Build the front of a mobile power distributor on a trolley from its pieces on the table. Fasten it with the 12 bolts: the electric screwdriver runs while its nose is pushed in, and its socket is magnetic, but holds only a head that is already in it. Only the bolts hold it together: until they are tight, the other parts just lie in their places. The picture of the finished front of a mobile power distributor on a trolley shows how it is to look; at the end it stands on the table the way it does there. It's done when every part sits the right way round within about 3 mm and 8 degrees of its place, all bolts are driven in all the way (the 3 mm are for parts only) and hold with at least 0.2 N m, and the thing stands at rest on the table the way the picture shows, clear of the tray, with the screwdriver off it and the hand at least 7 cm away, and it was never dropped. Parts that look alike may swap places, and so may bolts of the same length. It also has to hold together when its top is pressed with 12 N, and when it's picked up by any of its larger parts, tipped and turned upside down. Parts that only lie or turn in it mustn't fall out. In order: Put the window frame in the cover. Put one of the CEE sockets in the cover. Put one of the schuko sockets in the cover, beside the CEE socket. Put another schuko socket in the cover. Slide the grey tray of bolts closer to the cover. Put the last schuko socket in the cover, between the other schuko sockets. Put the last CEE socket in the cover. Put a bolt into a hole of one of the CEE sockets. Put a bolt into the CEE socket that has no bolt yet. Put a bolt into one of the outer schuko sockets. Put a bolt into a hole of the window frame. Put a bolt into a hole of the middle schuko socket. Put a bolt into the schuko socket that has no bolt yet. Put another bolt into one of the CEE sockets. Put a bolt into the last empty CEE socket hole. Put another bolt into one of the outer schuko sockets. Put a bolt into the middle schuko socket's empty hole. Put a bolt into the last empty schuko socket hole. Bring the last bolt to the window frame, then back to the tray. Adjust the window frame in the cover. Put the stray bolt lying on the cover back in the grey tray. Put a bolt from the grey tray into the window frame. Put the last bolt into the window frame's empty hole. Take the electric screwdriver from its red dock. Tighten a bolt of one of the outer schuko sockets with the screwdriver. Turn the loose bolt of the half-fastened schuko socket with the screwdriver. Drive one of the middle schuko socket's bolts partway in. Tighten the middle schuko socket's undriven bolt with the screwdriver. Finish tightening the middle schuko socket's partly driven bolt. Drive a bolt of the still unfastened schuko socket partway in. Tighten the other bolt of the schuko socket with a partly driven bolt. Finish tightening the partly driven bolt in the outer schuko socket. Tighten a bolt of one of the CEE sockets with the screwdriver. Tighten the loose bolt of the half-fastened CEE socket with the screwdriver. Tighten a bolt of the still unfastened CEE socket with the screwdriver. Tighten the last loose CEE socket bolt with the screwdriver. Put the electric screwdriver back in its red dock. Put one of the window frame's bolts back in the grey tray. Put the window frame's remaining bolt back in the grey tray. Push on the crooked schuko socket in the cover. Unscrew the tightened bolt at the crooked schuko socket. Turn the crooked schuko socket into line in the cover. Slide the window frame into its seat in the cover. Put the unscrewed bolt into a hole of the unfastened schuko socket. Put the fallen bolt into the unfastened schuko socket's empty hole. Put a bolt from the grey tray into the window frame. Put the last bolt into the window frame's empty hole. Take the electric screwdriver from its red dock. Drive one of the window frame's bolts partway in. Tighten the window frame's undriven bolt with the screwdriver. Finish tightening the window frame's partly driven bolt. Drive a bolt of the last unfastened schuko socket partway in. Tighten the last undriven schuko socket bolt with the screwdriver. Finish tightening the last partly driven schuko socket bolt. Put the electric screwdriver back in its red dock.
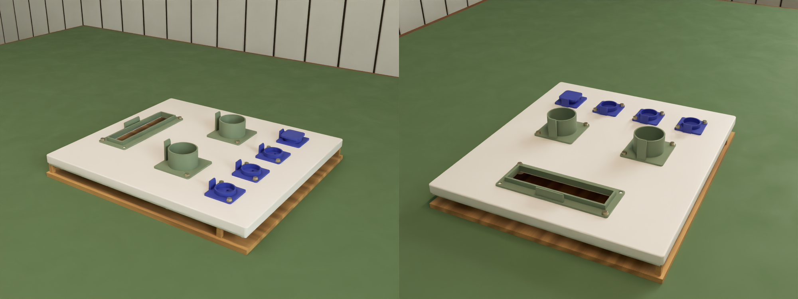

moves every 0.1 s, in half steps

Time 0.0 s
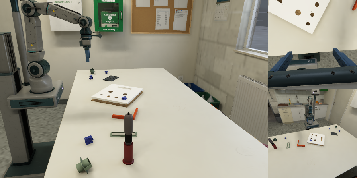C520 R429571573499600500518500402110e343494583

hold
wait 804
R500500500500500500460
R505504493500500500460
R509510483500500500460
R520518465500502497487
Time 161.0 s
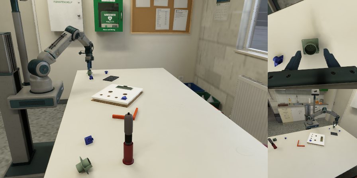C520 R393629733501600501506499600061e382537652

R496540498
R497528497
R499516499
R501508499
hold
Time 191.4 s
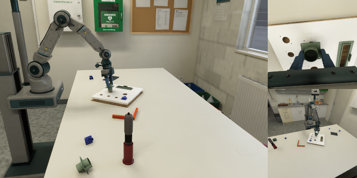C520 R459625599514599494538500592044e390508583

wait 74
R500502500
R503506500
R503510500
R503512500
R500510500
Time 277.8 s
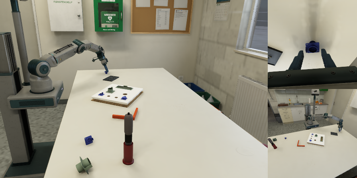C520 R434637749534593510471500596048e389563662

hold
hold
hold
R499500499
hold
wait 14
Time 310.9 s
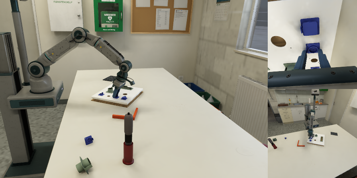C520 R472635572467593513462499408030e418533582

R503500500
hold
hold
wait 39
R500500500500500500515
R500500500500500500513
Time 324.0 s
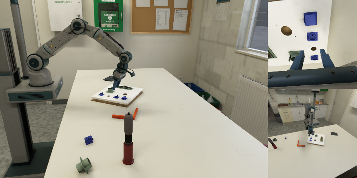C520 R473618572467593513462499408043e417518582

R499442499e508430500
R500450500e511436500
R500464500e514448501
R500480500e514464501
R500494500
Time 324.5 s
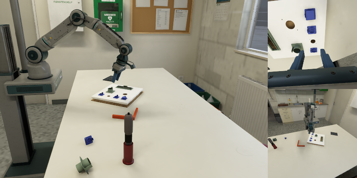C520 R472607572467593513462499408043e417507582

hold
hold
hold
R500498500
hold
hold
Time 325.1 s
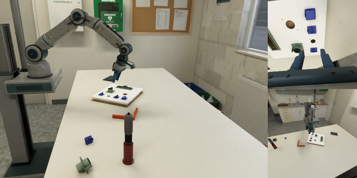C520 R472607572467593513462499408043e418506582

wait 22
R500500506500498500540
R498502515500494500540
R494506532500488497540
R491510552499482496534
R489510570497476494500
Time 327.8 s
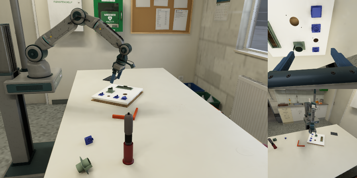C520 R472608576467594511467500405100e417505585

R485512587499470493500
R482514596499468493500
R480514600499466493500
R482516601499466493500
R482514601500466492500
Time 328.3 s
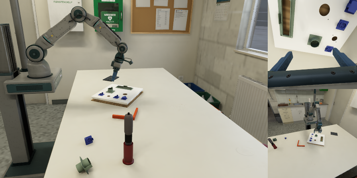C520 R468611600471596501495499400110e413502599

R480514600500466492500
R482514601502466493500
R482518601502466493500
R485522601503466492500
R485522601503466492500
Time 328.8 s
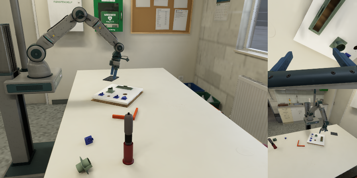C520 R463616629480598494528500404110e409502611

R485520601503466492500
R483518603505466493500
R480518603505466493500
R483516603505466493500
R482516604505466493500
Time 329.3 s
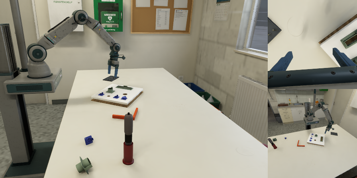C520 R458621656488599492556500417110e407507624

R482514604505466493500
R483514603506468495500
R483514603506466495500
R483518603506466495500
R482518604507466496500
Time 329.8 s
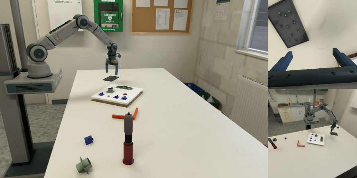C520 R454625683495600494578500438110e405515636

R483518600507468496500
R487518589507472496500
R490520572507478496500
R494520549504484496500
R498516527501490499500
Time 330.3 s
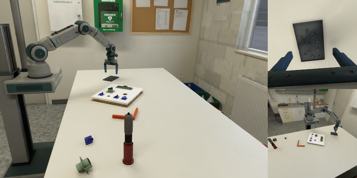C520 R450630704499600498590500457110e404525645

R498510513
hold
R500500500501500499500
hold
hold
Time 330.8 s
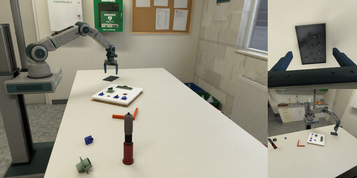C520 R450631706500600499591499459110e404527646

hold
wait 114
R500506500
R501514499
R500528497
R500542497501500501500
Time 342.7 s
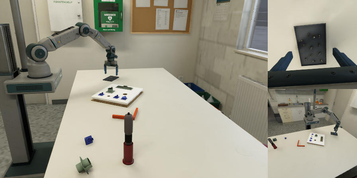C520 R450634706500600499591499459110e404528647

R499548499
R499542501
R499528501
R500516500
R501508499
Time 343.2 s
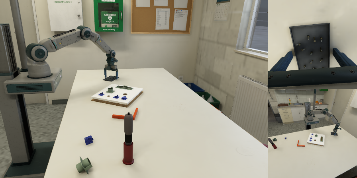C520 R450643706499600499591500459110e406534648

hold
hold
hold
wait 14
R500500500500500500460
R500500500500500500460
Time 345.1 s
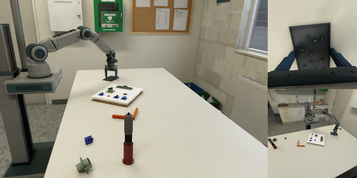C520 R450644706499600499591500459095e406535648

R500500500500500500490
R500500500500500500490
R500500500500500500490
hold
hold
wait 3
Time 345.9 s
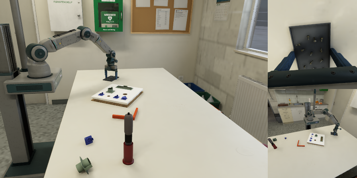C520 R450644706499600499591500459096e406535648

hold
hold
hold
hold
hold
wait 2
